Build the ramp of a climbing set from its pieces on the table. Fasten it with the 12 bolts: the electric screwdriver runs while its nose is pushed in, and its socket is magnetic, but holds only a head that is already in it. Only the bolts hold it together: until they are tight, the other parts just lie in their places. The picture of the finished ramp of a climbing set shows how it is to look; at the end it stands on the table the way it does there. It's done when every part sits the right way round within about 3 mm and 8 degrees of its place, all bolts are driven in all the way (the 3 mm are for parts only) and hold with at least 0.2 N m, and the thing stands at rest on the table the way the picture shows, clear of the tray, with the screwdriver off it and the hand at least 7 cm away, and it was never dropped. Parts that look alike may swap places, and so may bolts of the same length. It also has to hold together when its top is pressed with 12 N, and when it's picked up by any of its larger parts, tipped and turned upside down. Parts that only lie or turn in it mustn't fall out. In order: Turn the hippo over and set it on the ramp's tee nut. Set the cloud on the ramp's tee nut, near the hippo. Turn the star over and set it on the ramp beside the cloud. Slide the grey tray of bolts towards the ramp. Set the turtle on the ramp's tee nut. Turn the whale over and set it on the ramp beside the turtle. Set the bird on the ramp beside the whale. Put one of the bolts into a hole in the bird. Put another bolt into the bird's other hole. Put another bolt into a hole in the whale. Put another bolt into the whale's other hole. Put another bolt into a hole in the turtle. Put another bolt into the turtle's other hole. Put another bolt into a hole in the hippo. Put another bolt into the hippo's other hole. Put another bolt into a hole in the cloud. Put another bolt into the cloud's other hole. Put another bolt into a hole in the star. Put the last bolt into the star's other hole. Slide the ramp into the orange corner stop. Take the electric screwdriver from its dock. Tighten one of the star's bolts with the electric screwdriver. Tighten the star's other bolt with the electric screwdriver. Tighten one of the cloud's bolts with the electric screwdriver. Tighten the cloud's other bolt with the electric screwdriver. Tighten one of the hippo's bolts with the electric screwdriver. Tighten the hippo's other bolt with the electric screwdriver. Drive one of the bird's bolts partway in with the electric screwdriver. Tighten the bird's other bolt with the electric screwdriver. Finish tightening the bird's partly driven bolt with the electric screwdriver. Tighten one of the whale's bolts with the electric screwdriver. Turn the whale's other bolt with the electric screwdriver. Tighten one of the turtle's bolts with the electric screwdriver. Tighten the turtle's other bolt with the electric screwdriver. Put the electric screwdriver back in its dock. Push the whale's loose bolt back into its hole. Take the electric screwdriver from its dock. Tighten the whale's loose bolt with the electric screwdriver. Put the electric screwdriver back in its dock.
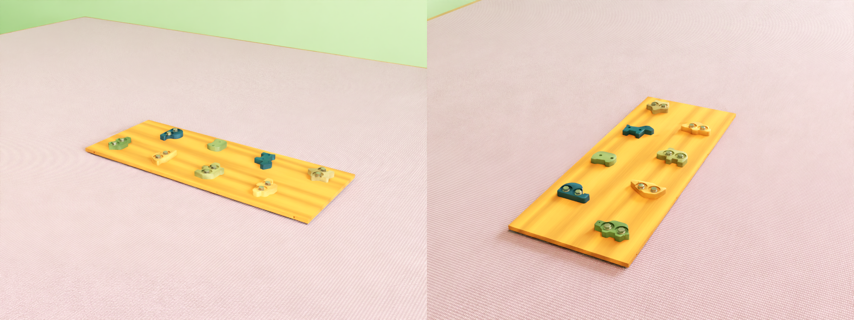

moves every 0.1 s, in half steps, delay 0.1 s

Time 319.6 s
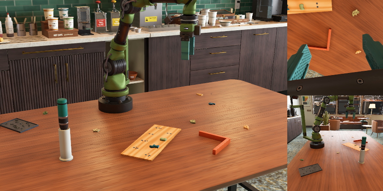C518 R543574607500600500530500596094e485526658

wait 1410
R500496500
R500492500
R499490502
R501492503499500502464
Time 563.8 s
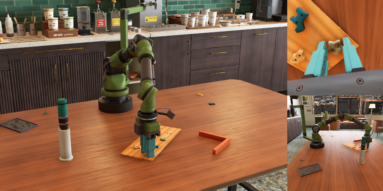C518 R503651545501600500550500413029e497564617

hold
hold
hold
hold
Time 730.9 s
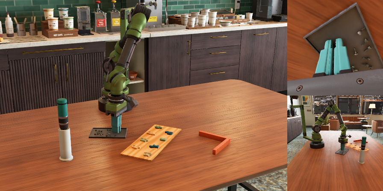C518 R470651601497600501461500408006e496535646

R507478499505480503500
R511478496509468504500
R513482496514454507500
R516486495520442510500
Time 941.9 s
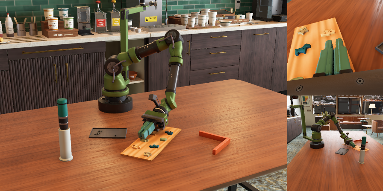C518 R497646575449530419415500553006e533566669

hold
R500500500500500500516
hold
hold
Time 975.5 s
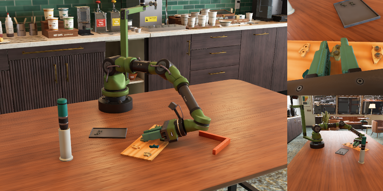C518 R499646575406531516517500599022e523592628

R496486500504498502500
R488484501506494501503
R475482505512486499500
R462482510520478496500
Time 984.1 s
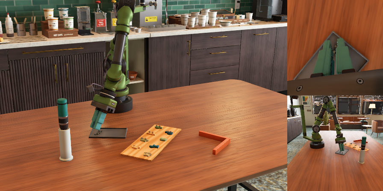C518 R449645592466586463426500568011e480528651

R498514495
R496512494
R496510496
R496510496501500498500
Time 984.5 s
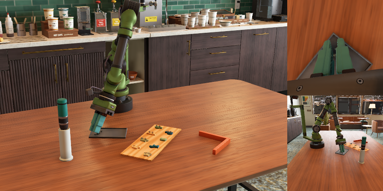C518 R449649590465586462427500568011e486531646

R497508496
R496506498
R498504499
R499502497
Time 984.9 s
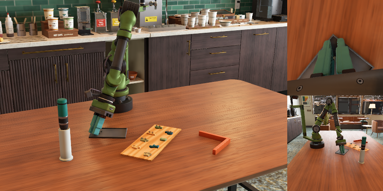C518 R448650590466586463427501568011e484531644

hold
R500500500500500500496
hold
hold
hold
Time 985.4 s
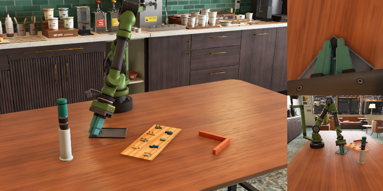C518 R448650590466586463427501568009e484531644

hold
hold
R500500500500500500497
R500494500
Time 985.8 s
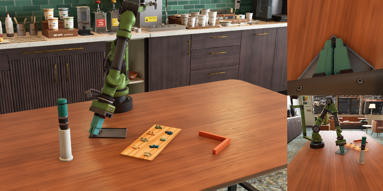C518 R448650590466586463427501568006e484531644

R500490500
R500488500
R504490496500498500500
R512494486500490500500
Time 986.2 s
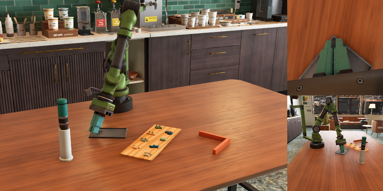C518 R448648589466586462426501568006e485531646

R521498472500484500500
R529500463500478500500
R534498459500472500500
R535498457500472500500
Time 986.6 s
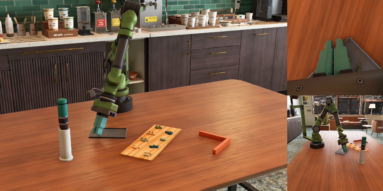C518 R453648583472586458418501557006e486531645

R534500459500474500500
R529500465500478500500
R521502475500484500500
R511508487
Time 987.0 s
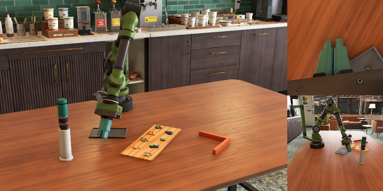C518 R460648575480587454409500541006e486533642

R503512495498496499500
R500512500
R500510500
R500506500
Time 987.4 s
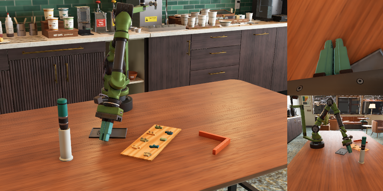C518 R461650574481586454408501539006e479533639

R502504501500500500512
R500502500
hold
hold
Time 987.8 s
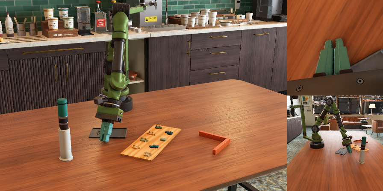C518 R461651574481586453408501539011e475533638

hold
hold
R500500500504500500500
R500500500505500498500
R501500498
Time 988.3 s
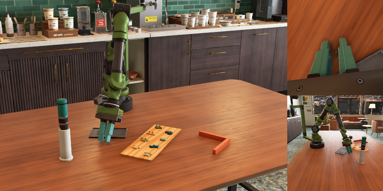C518 R461651574481587455408500539018e479533638

hold
hold
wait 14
R501500498500500500493
hold
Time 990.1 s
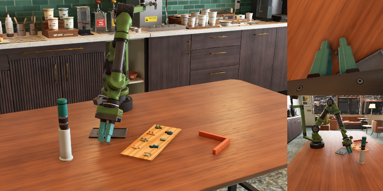C518 R461651574482588455408501539018e480533639

hold
hold
hold
hold
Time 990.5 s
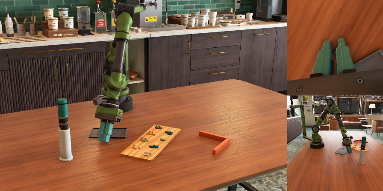C518 R460651574481588456408500539012e480533639

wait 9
R501498498500500500509
R501492498
R501482498
R500474500
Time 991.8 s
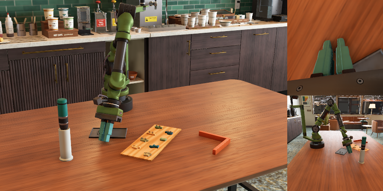C518 R461650574481587455408500539020e484534640

R500472500
R501470498
R498474499
R500482500
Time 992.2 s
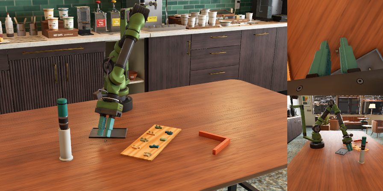C518 R461644574482588456408500539020e496536646

hold
hold
hold
hold
hold
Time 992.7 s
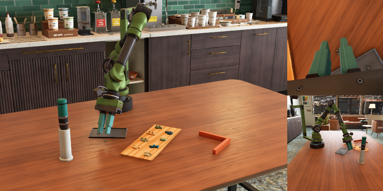C518 R461642574481588456408500539020e497536647

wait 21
R500498500502500496500
R500498500508498493500
R500498500520496487500
R500500500533498483500
R497502501543500481500
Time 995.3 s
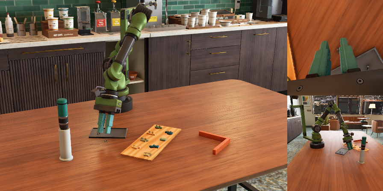C518 R461642574487592462407503538020e497537645

R498506504547500481500
R500510504543500486500
R498510504533500492500
R499510502520500496500
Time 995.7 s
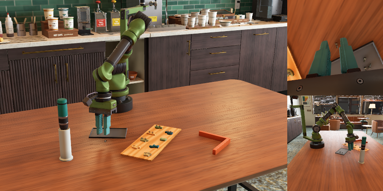C518 R461643574500600496408502539020e495545631

R500508500
hold
hold
hold
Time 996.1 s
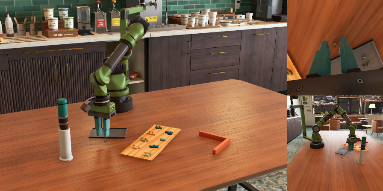C518 R460645574501600502408500539020e495547629

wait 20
R500502500501500498491
R502508501
R502514501
R502518501
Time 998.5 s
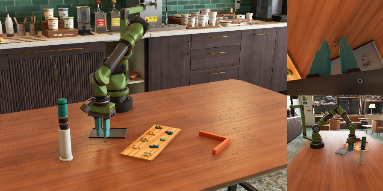C518 R461645575502600502408501539020e495547629

R502518501502498501500
R502516501
R500514500
R500514500
